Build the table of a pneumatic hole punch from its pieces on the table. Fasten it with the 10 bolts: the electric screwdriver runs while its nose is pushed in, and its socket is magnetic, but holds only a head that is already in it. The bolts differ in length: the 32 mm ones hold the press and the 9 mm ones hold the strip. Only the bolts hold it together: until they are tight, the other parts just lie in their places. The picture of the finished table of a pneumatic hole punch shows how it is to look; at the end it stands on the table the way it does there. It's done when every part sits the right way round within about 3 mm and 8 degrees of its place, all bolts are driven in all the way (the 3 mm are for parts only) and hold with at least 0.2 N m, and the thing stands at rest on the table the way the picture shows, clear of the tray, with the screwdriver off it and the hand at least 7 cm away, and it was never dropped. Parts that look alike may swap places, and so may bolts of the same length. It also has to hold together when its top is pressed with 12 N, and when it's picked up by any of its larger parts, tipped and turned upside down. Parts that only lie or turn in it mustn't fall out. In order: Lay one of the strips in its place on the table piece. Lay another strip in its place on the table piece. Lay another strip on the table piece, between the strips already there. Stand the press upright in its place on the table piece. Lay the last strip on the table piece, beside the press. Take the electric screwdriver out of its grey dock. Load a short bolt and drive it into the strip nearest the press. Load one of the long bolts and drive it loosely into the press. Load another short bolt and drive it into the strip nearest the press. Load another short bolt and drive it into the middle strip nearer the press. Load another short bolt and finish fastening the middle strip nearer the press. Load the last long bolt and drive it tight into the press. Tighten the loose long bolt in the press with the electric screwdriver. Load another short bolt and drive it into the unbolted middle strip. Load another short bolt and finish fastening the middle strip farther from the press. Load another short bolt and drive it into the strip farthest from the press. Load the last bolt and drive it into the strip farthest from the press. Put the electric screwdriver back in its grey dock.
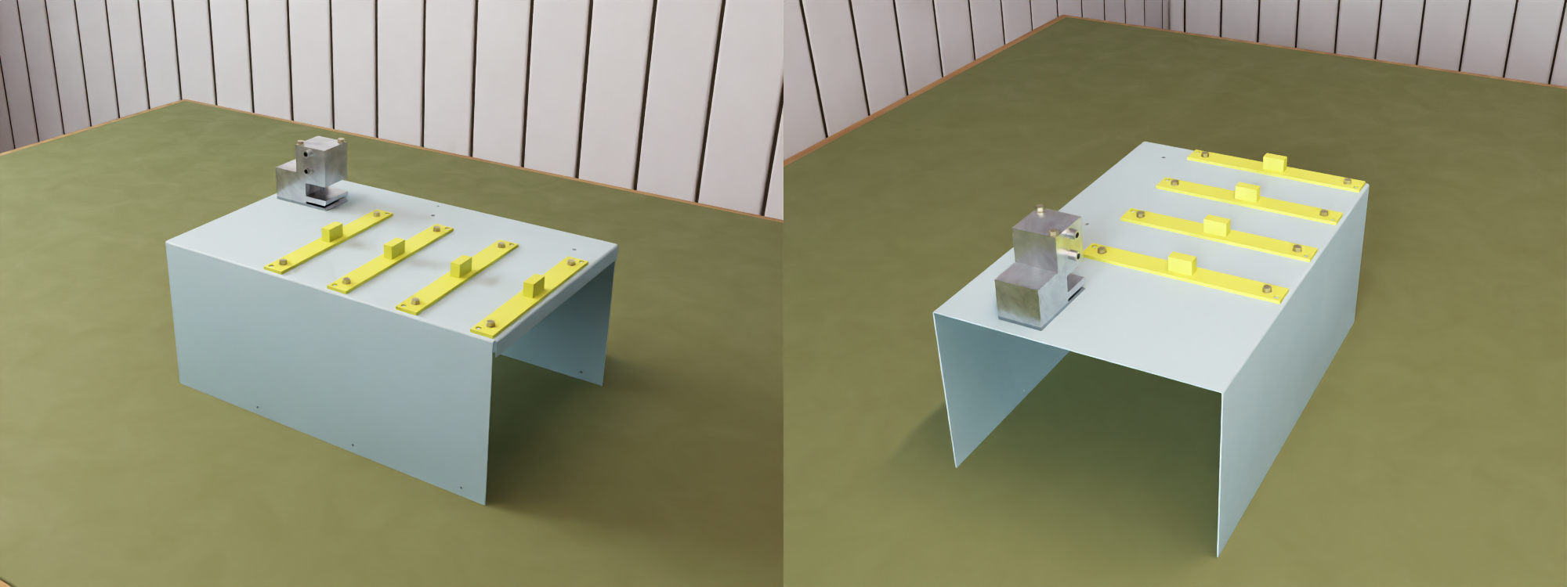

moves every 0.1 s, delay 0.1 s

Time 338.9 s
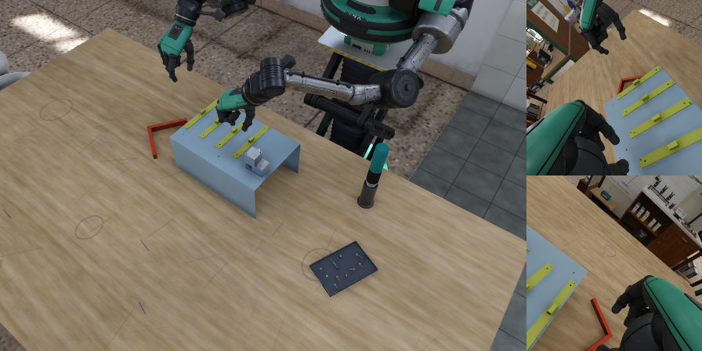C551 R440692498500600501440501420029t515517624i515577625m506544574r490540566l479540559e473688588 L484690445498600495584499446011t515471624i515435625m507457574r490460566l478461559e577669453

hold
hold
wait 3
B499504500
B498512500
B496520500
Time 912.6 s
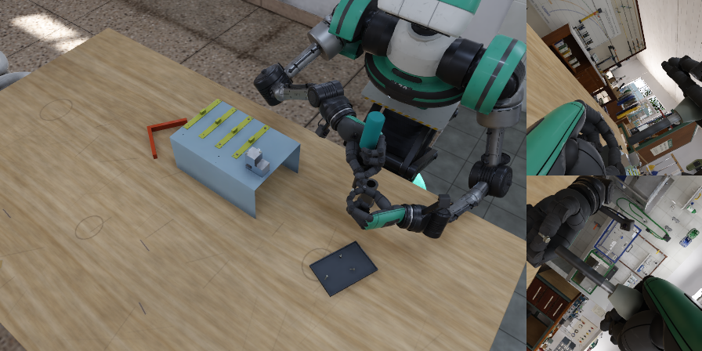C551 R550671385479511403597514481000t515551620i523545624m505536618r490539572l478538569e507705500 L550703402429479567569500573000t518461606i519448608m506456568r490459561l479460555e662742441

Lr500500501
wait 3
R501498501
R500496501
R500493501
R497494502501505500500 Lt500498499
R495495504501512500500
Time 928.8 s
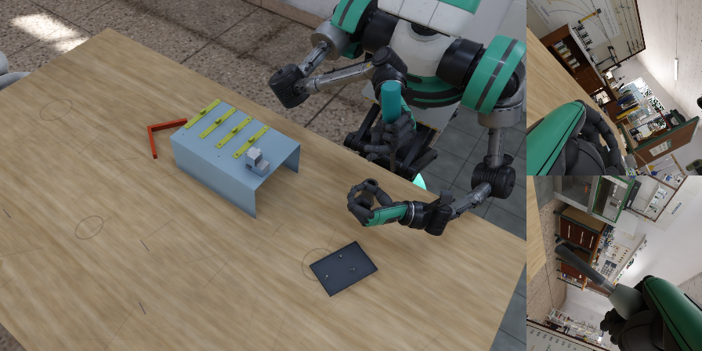C551 R552652386430523432568492427000t515551620i523545624m505536618r490539572l478538569e518690481 L550699402429479567569500573000t518462606i519448608m506457568r490458561l479460555e663741438

R493505503502500504500
R486511505503500508500
R481518508504500512500e482503518
R478523510505500513500
R480525510505500512500
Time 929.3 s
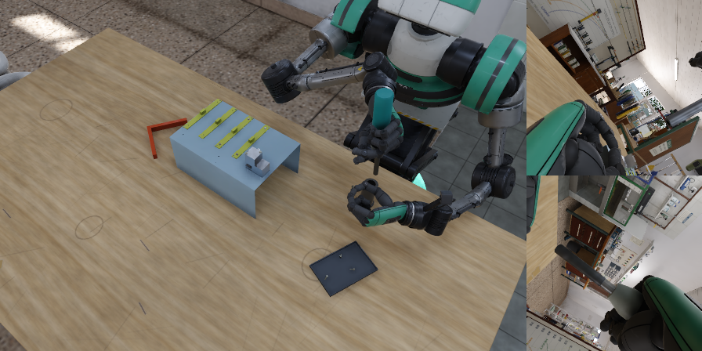C551 R546658388428516433569504427000t515551620i523545624m505536618r490539572l478538569e512690486 L550699402429479567569500573000t518462606i519448608m506457568r490458561l479460555e663741439

R487524506504500509500
R494518502
R499510500
R500504501
hold
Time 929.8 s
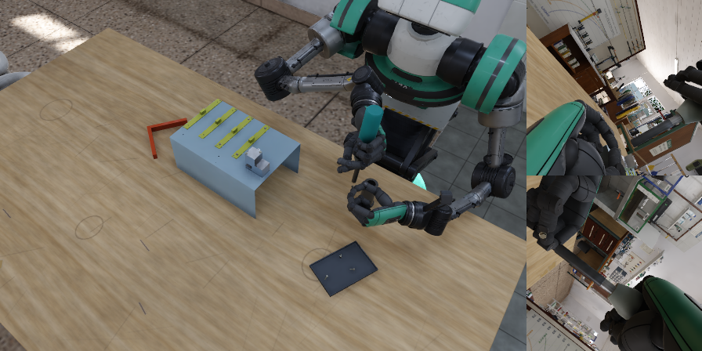C551 R541668390426510433568514428000t515551620i523545624m505536618r490539572l478538569e507694493 L550699402429479567569500573000t518462606i519448608m506457568r490458561l479460555e663741439

hold
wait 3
Lt500497499i501503499
Lr500500499l500500499
Lm500500499
Li500503498
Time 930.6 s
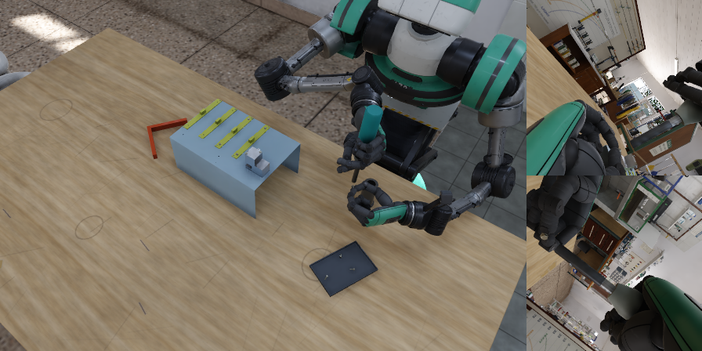C551 R541668390426511433568514428000t515551620i523545624m505536618r490539572l478538569e507694493 L550699402429479567569500573000t518461606i520448608m506456568r490458561l479460555e663741439

hold
hold
hold
hold
Ll500499500
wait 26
Re497495501
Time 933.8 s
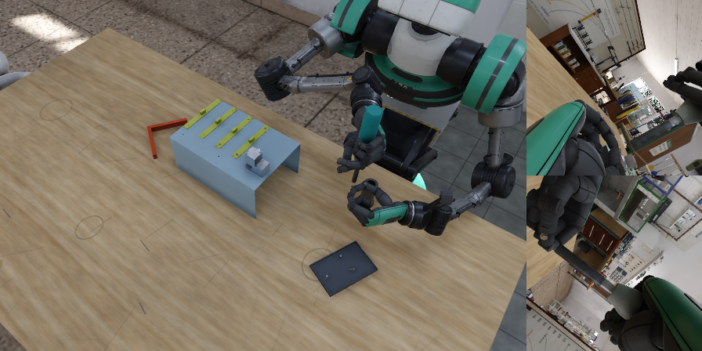C551 R541668390426511433568514428000t515551620i523544624m505536618r490539572l478538569e507694493 L550699402429479567569500573000t517461606i519448608m506457567r490458560l478459554e663741439

R501498500e491481504
Re486467507
Re486460509
Re488459510
Re492458510
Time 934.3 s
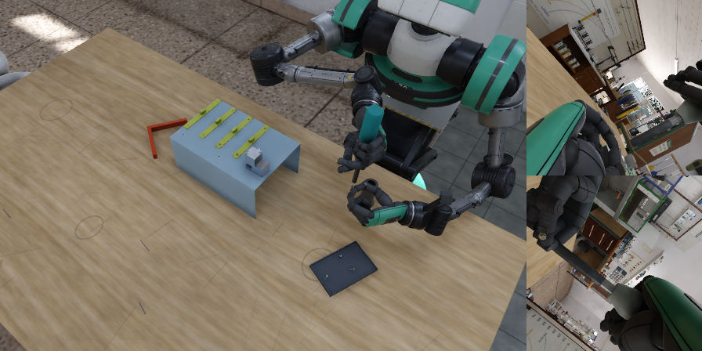C551 R541668390426510433567514428000t515551620i523544624m505536618r490539572l478538569e503683496 L550699402429479567569500573000t517461606i519448608m506457567r490458560l478459554e663741439

Re495458510
Re498458510
Re501459510
Re504460509 Le500501499
Re507460509
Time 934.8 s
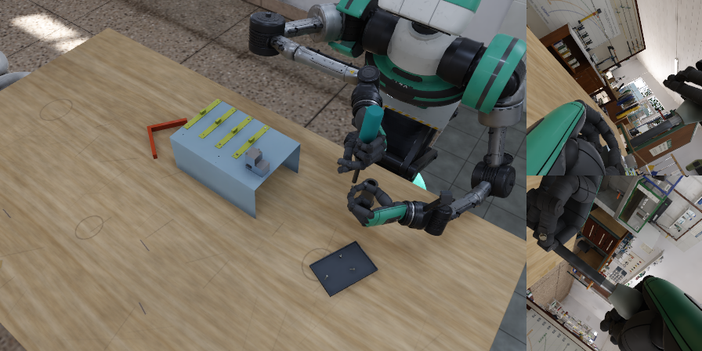C551 R541668390426510433567514428000t515551620i523544624m505536618r490539572l478538569e501662500 L550699402429479567569500573000t517461606i519448608m506457567r490458560l478459554e663740439

R500501501e510462509 Le500502498
Re513459509
Re509477505
hold
hold
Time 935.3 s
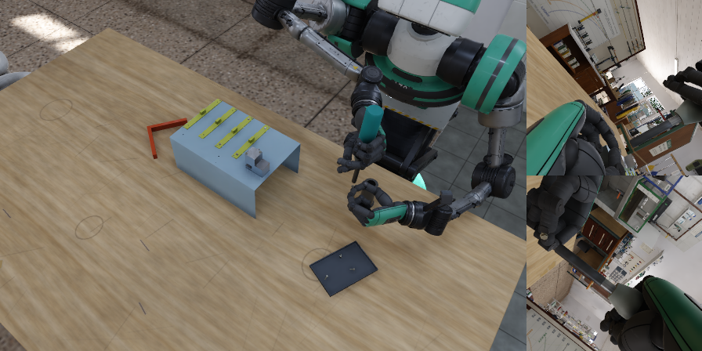C551 R541668390426510433567514428000t515551620i523544624m505536618r490539572l478538569e506644504 L550699402429479567569500573000t517461606i519448608m506457567r490458560l478459554e663741439

hold
hold
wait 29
Ri491477485
R500498503497497499500
R500498507491494498500
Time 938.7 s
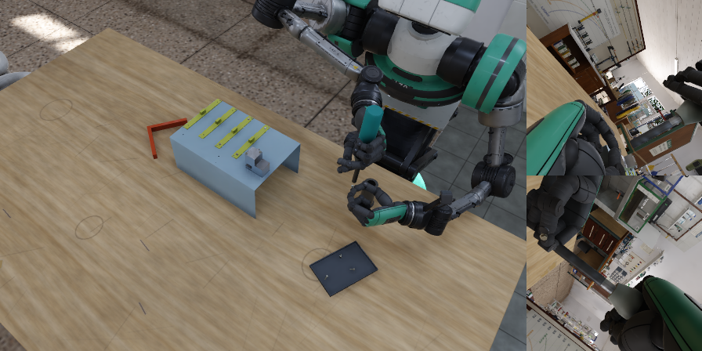C551 R541668390427510433568514428000t515551620i523545624m505536618r490539572l478538569e506643504 L550699402429479567569500573000t517461606i519448608m506457567r490458560l478459554e663740439

R499498511488491497500t515525484
R499498512487490496500
R498499511487490496500e482527519
R498501509487489496500 Le500502498
R496503508488489495500
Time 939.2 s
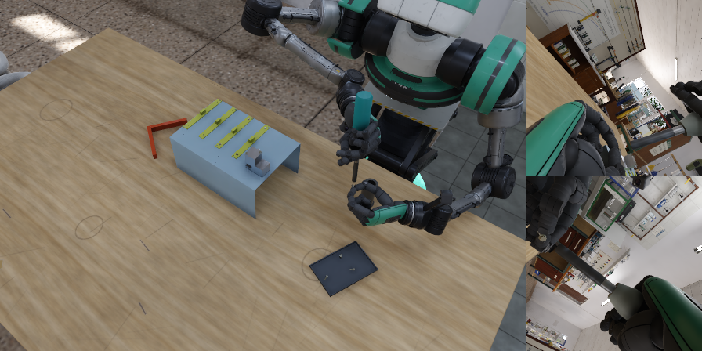C551 R541667395439497421579495439000t515551620i523545624m505536618r490539572l478538569e498654512 L550700402429479567569500573000t517461606i519448608m506457567r490458560l478459554e663741438

R496496509487489495500
R497506511488488495500
R496503509488488495500
R494505506489488494500
R494507505489488494500
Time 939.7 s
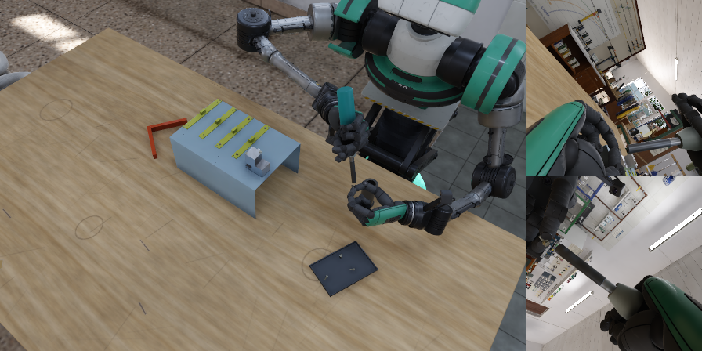C551 R540668399455484412588476459000t515551620i523545624m505536618r490539572l478538569e492673521 L550699402429479567569500573000t517461606i519448608m506457567r490458560l478459554e663741438

R496507505492491496500
hold
R500498500
R501499498
hold
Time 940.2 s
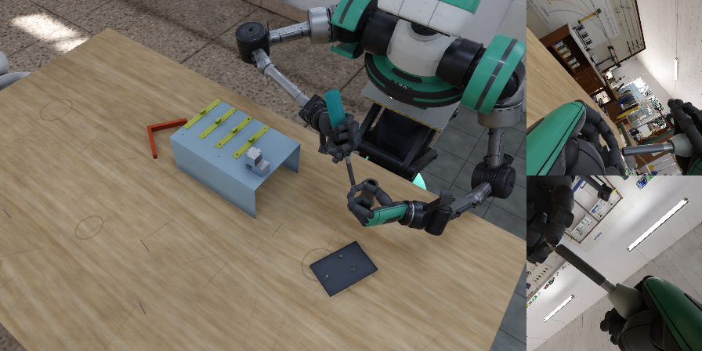C551 R539670401463477410591469471000t515551620i523545624m505536618r490539572l478538569e491686525 L550699402429479567569500573000t517461606i519448608m506457567r490458560l478459554e663741438

R501500500
R500499501 L500499501
hold
R500498500500497501500
R501498498499494503500
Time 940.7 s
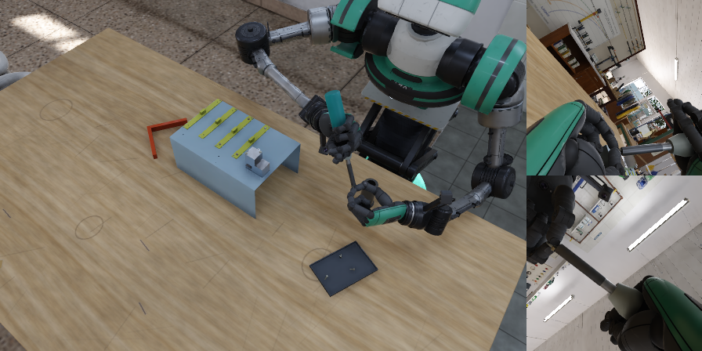C551 R539670401464477410591469472000t515551620i523545624m505536618r490539572l478538569e491686525 L550699402429479567569500573000t517461606i519448608m506457567r490458560l478459554e663741438

R500499498499497502500
R500500499501503499500
R499501501503508496500
R498502503505510494500
R498501502503506497500
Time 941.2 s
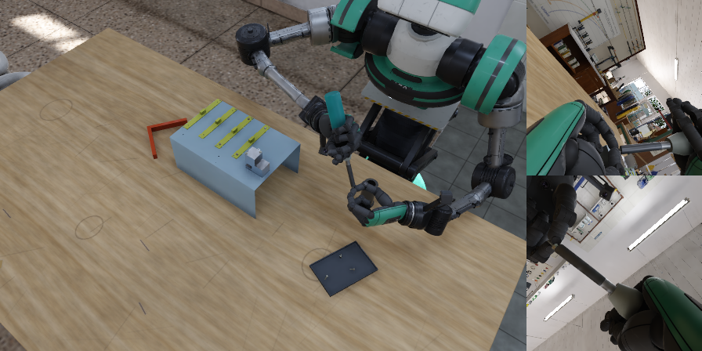C551 R538671400461478411590468469000t515551620i523545624m505536618r490539572l478538569e492687525 L550699402429479567569500573000t517461606i519448608m506457567r490458560l478459554e663741438

R501499500499497501500
R504497499497490505500
R505497499496488506500
R502498499498494503500
R499500500502503498500
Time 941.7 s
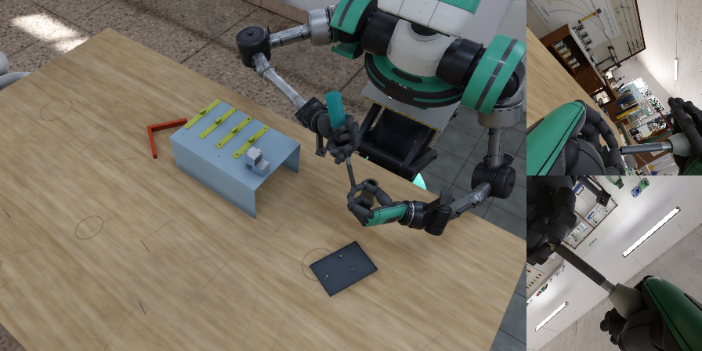C551 R540670400470473408593472478000t515551620i523545624m505536618r490539572l478537569e492690525 L550699402429479567569500573000t517462606i519448608m506457567r490458560l478459554e663741438

R498501501504507497500
R499501501503505498500
hold
hold
hold
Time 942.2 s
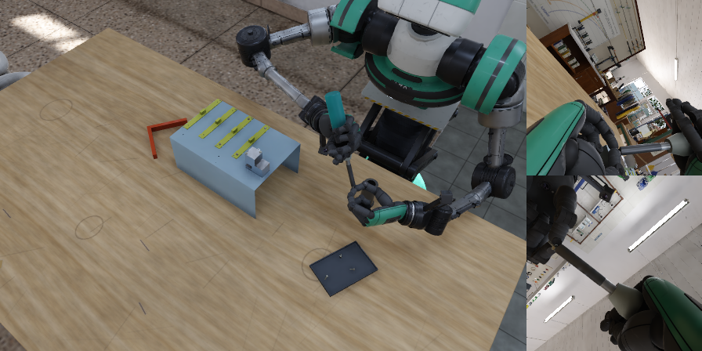C551 R539671400464477410591469471000t515551620i523545624m505536618r490539572l478537569e492689525 L550699402429479567569500573000t517462606i519448608m506457567r490458560l478459554e663741438

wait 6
Lt501498499
L500500500
hold
L500500500m500500501
R500499500 L500501500l501501501
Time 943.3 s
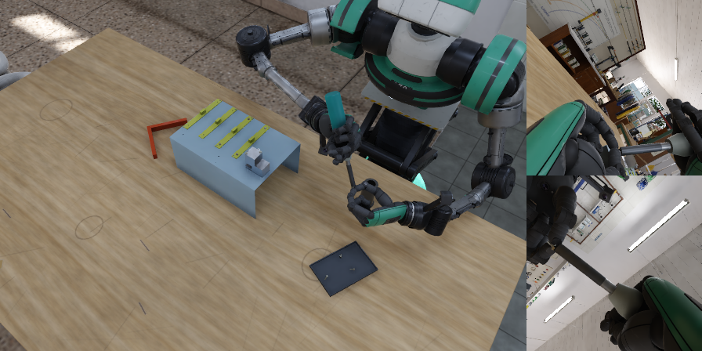C551 R539671400464477410591470471000t515551620i523545624m505536618r490539572l478537569e492689525 L550699402429479567569500573000t518462606i519448608m506457567r490458560l478459554e663741438

L500502499r500500501
L501504498
L502505497
L503505497
L503505498
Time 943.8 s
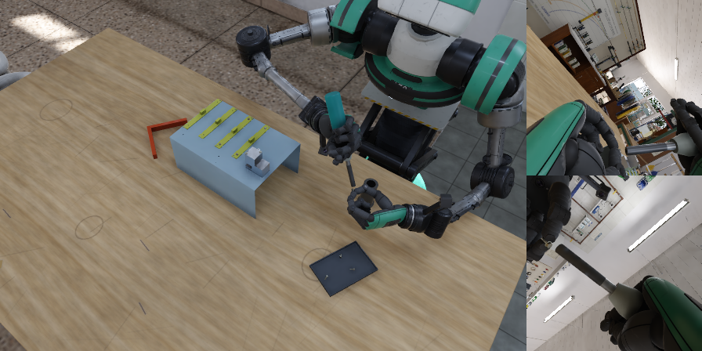C551 R539671400464477410591469471000t515551620i523545624m505536618r490539572l478537569e492689525 L550701401429479567569500573000t518462606i519448608m506457568r490459561l479460555e662741439

L502503499
Lm500500501
Li500502499
hold
hold
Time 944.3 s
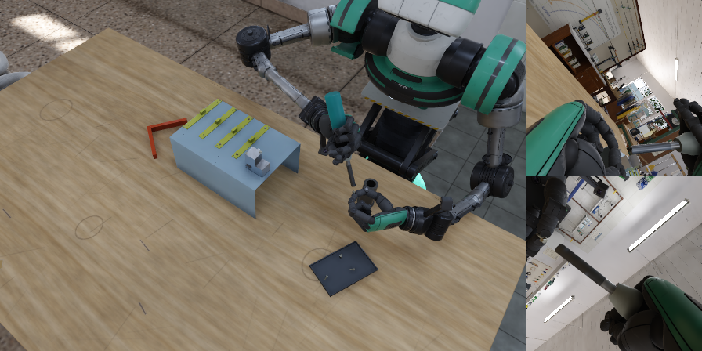C551 R539671400464477410591469471000t515551620i523545624m505536618r490539572l478537569e492689525 L551702400429479567569500573000t518462606i519448608m506457569r490459561l479460555e662741439

hold
hold
R500498500 Lt500498499
R500496500
R500494500
R500492499502501500500
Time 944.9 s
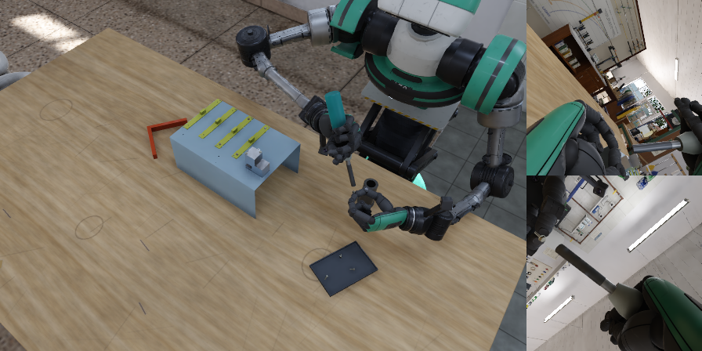C551 R539670400464477410591469471000t515551620i523545624m505536618r490539572l478537569e492689525 L551702400429479567569500573000t518462606i519448608m506457569r490459561l479460555e662741439

R501493496506505502500
R503494493511509504500 L500499501
R505495492514511505500 L499496502
R505496492515512505500 L499493503
R505497492515512505500 L498491504
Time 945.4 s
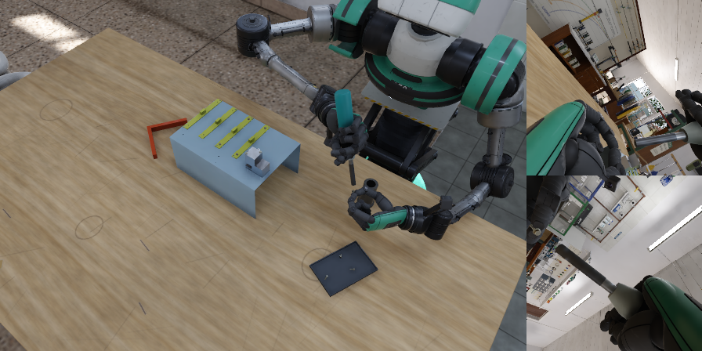C551 R540668397454487412588479457000t515551620i523545624m505536618r490539572l478537569e492677521 L551702401429479567569500573000t518462606i519448608m506457569r490459561l479460555e662741439

R503497492515512505500 L498492504
R503497492515512505500
R503498492515512505500 L500498501
R504498491515512505500
R504497492515512504500
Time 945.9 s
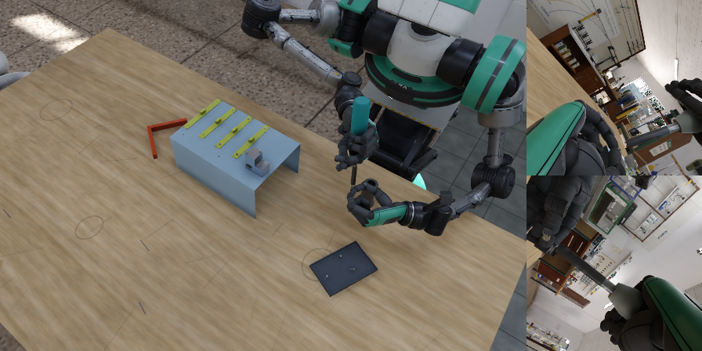C551 R540668392436503423577501436000t515551620i523545624m505536618r490539572l478537569e498656511 L550699402429479567569500573000t518462606i519448608m506457569r490459561l479460555e663741438

R504497493512510503500
R503498496509507502500
R501498498505504501500
hold
hold
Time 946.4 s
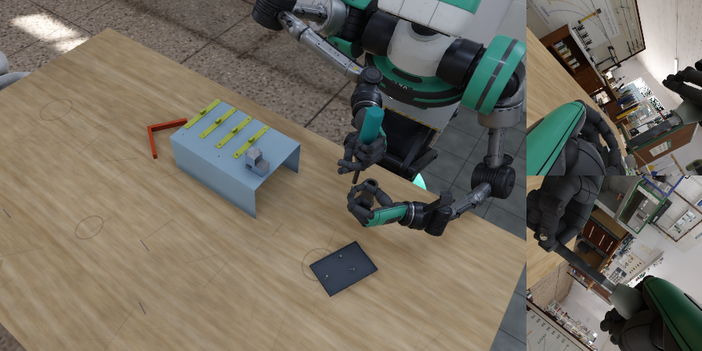C551 R541668390426510433568515428000t515551620i523545624m505536618r490539572l478537569e506644504 L550699402429479567569500573000t518462606i519448608m506457569r490459561l479460555e663741438

hold
hold
Li501503498
Lt500497499m500499500
Lm500499499r500500499
Ll500499499
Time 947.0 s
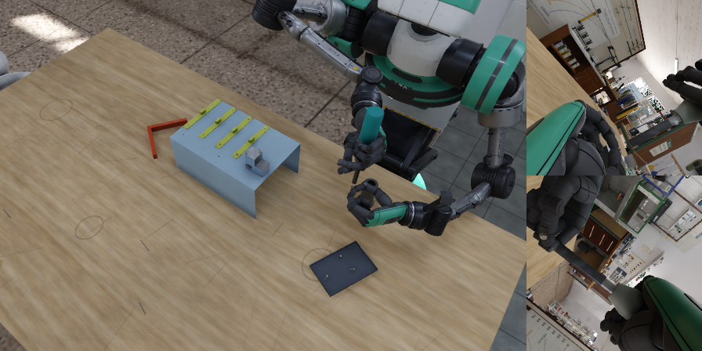C551 R541668390426510433568515428000t515551620i523545624m505536618r490539572l478537569e506644504 L550699402429479567569500573000t518462606i520448608m506456569r490459561l479460555e663741438

Lm500500499
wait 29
Ri491476485
hold
R501499501499499499500 Lt501497498
R501498506494496499500i490475484
R500498511489493498500
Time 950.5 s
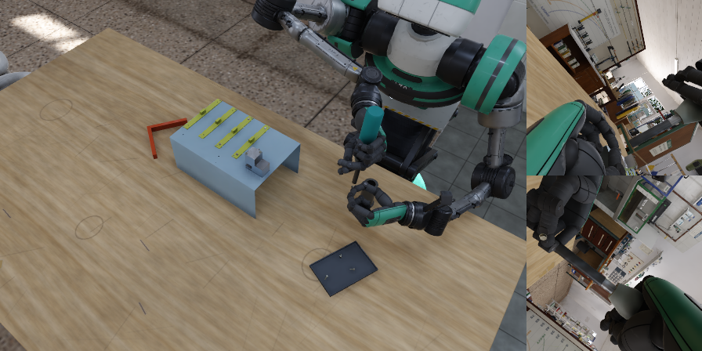C551 R541668390427509432569513428000t515551620i523546624m505536618r490539572l478537569e506645504 L550699402429479567569500573000t518461606i520448608m506456568r490459560l479459554e663741438

R499498514486491498500
R499499514485491498500
R500499513485490498500e483529517
R500499512485489497500 Le500499500
R498501511485489497500
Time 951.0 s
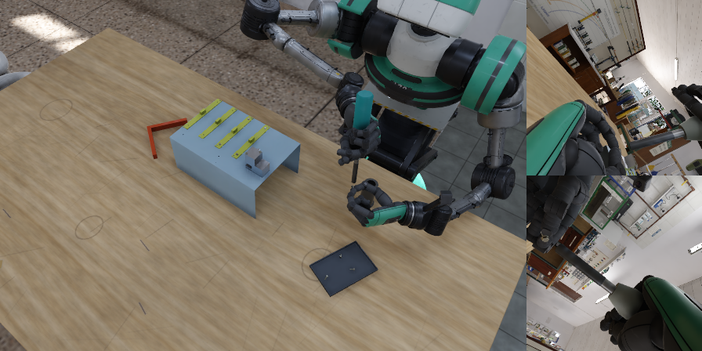C551 R542667396439492421580494440000t515551620i523545624m505536618r490539572l478537569e497657512 L550700402429479567569500573000t518462606i520448608m506456568r490459560l479459554e663741438

R496500511485489497500
R495506511487489496500
R494505509487488496500
R494507508487488496500
R495509507488489496500
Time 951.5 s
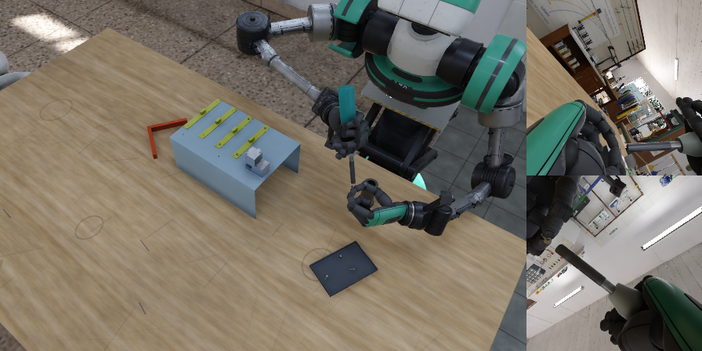C551 R540668401455474414589476461000t515551620i523545624m505536618r490539572l478537569e492676522 L550699402429479567569500573000t518462606i520448608m506456568r490459560l479459554e663741438

R497506505493493498500
R499502502497497499500
hold
R501500499
R501499499501500500500
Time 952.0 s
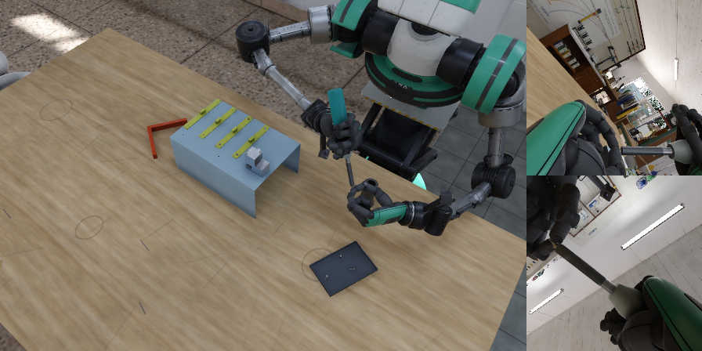C551 R539670403462467414591470471000t515551620i523545624m505536618r490539572l478537569e491685525 L550699402429479567569500573000t518462606i520448608m506456568r490459560l479459554e663741438

hold
R502499500500497502500 L500499501
R502499500500496502500
R499500500501501499500
R497500500503507496500
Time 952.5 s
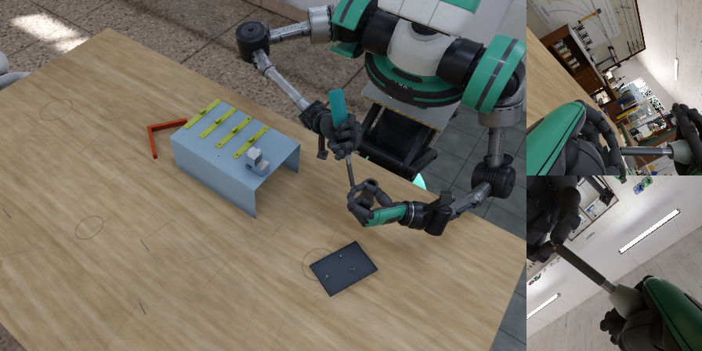C551 R540670403465466413592472474000t515551620i523545624m505536618r490539572l478537569e491685525 L550699402429479567569500573000t518462606i520448608m506456568r490459560l479459554e663741438

R499500500502504497500
R501499500500499501500
hold
R500499500500499501500
hold
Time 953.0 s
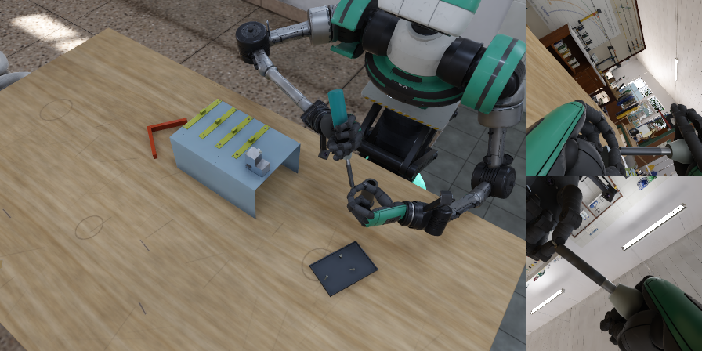C551 R539670403462467414591471471000t515551620i523545624m505536618r490539572l478537569e492686525 L550699402429479567569500573000t518461606i520448608m506456568r490459560l479459554e663741438

hold
Rt514524485
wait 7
L501500500t500498499i500502499
hold
L501501500m500500501
L501502499l500501501
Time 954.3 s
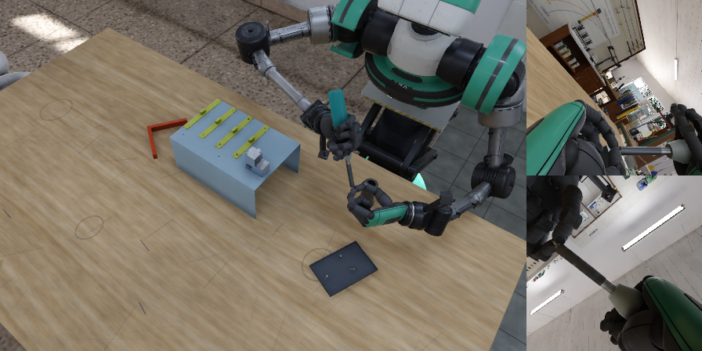C551 R539671403462467414591471471000t515551620i523545624m505536618r490539572l478537569e492686525 L550699402429479567569500573000t518461606i519448608m506456568r490459560l479459554e663741438

Rt514524484 L501503499r500500501
L501504498
L502505498
L502505497
L501503498
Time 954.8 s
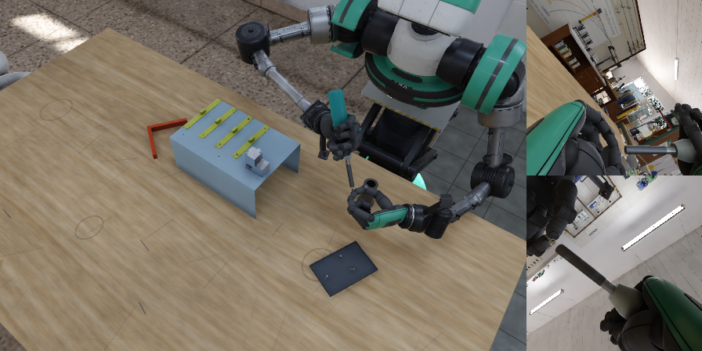C551 R539670403462467414591471471000t515551620i523545624m505536618r490539572l478537569e492686525 L551701401429479567569500573000t518461606i519448608m507456569r490459561l478460555e662741439

L501502499
hold
hold
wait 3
R501498501
hold
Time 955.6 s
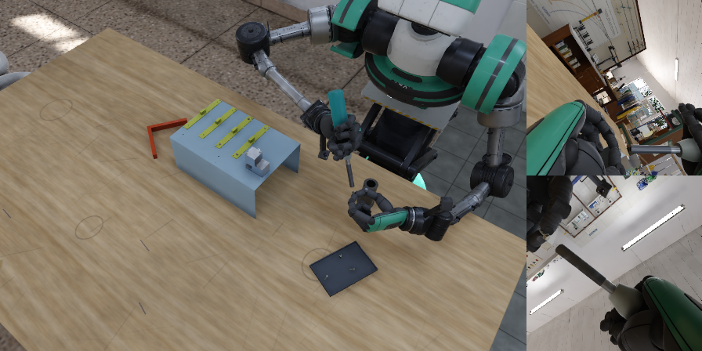C551 R539670403462467414591471471000t515551620i523545624m505536618r490539572l478537569e492686525 L551703400429479567569500573000t518461606i519448608m507456569r490459561l478460555e662741439

R500496500
R500493500
R504488496505503498500e500487494
R508485491510506497500 L500499501
R513483487514508497500 L500497502
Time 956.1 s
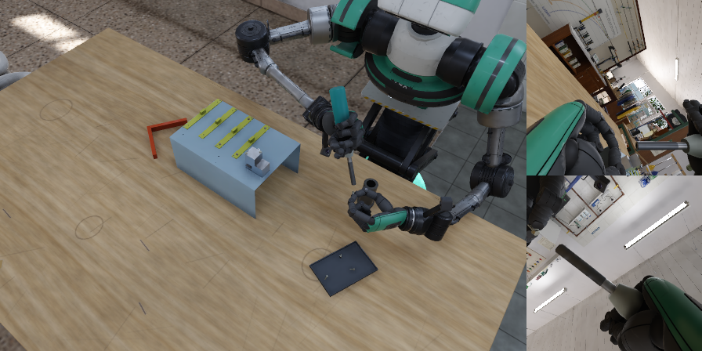C551 R540667402459470414590470468000t515551620i523545624m505536618r490539572l478537569e492684524 L551702400429479567569500573000t518461606i519448608m507456569r490459561l478460555e662741439

R514484486516509497500 L499495504
R514484486517510497500 L499492505
R513483486517510497500 L499491505
R513482486517510497500 L500494504
R513483487517510497500
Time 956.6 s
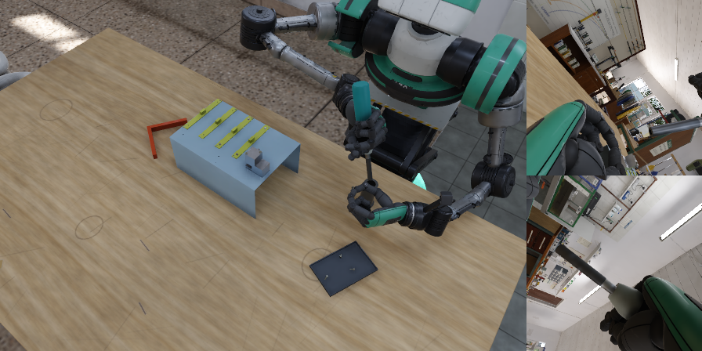C551 R546660394444495417581477447000t515551620i523545624m505536618r490539572l478537569e495665512 L550700402429479567569500573000t518461606i519448608m507456569r490459561l478460555e663741439

R514483487517510496500e526454479
R514482487517510496500 Le499501499
R512483489514509497500
R509490491512507498500e522478487
R505491495507504498500
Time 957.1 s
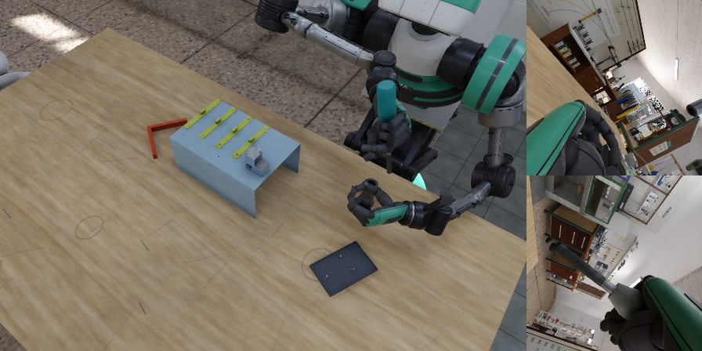C551 R551654387432519429570489429000t515551620i523545624m505536618r490539572l478537569e507645501 L551700402429479567569500573000t518461606i519448608m507456569r490459561l478460555e663741439

R502496499
hold
hold
hold
hold
hold
